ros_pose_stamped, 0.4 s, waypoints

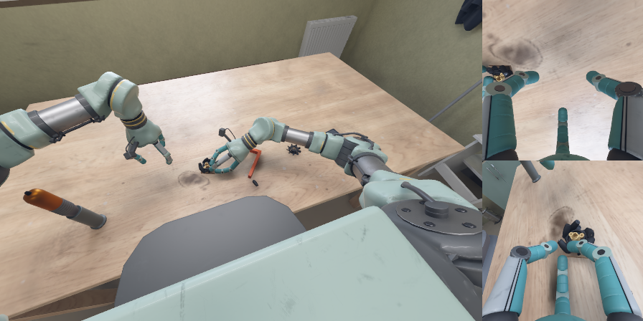R 457 -45 792, -5 85 -53, 57 -41 -71, 19, tips 0 -18 147, 15 8 146, -16 9 146. L 527 132 859, -1 0 -100, -16 99 0, 83, tips 0 50 147, 43 -25 146, -43 -24 146. Base. Camera 95 -24 1335, 54 -19 -82, -33 -94 0
right_pose: {position: {x: 0.4572, y: -0.0447, z: 0.7925}, orientation: {x: -0.831, y: -0.273, z: -0.126, w: 0.468}}
right_gripper: {position: 0.0192}
right_thumb: {thumb_x: 0.0000, thumb_y: -0.0180, thumb_z: 0.1467}
right_index: {index_x: 0.0146, index_y: 0.0085, index_z: 0.1462}
right_middle: {middle_x: -0.0155, middle_y: 0.0087, middle_z: 0.1463}
left_pose: {position: {x: 0.5272, y: 0.1321, z: 0.8587}, orientation: {x: 0.080, y: -0.997, z: -0.001, w: 0.003}}
left_gripper: {position: 0.0832}
left_thumb: {thumb_x: 0.0000, thumb_y: 0.0499, thumb_z: 0.1466}
left_index: {index_x: 0.0428, index_y: -0.0247, index_z: 0.1460}
left_middle: {middle_x: -0.0431, middle_y: -0.0245, middle_z: 0.1462}
base: {forward: 0.0000, left: 0.0000, turn_left: 0.000}

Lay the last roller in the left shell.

right_pose: {position: {x: 0.4583, y: -0.0652, z: 0.8221}, orientation: {x: -0.832, y: -0.273, z: -0.126, w: 0.467}}
right_gripper: {position: 0.0195}
right_thumb: {thumb_x: 0.0000, thumb_y: -0.0172, thumb_z: 0.1467}
right_index: {index_x: 0.0150, index_y: 0.0085, index_z: 0.1463}
right_middle: {middle_x: -0.0158, middle_y: 0.0094, middle_z: 0.1466}
left_pose: {position: {x: 0.5272, y: 0.1319, z: 0.8587}, orientation: {x: 0.080, y: -0.997, z: -0.002, w: 0.003}}
left_gripper: {position: 0.0837}
left_thumb: {thumb_x: 0.0000, thumb_y: 0.0501, thumb_z: 0.1466}
left_index: {index_x: 0.0431, index_y: -0.0250, index_z: 0.1460}
left_middle: {middle_x: -0.0434, middle_y: -0.0246, middle_z: 0.1462}
base: {forward: 0.0000, left: 0.0001, turn_left: 0.000}
